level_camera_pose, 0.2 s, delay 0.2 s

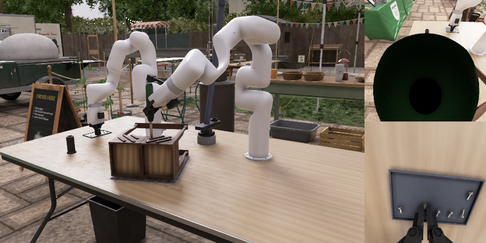R -524 516 1952, 2 100 -1, 58 0 82, 6. L -128 260 1301, -63 63 44, 57 0 82, 29. Camera 544, -1 23 97, 100 3 0
R369629738502600499558500582006 L468565575437563544557500582029

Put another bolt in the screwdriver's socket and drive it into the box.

R368629738502600499558500582000 L468566575436563544557500582000
